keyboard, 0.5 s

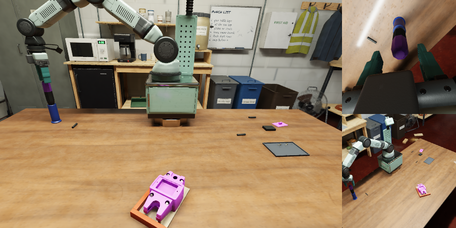R -612 196 822, 0 100 -1, -75 0 67, 66. Camera 1187, 1 41 91, 100 -3 0

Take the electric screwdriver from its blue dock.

> a2 f56 w1 x22
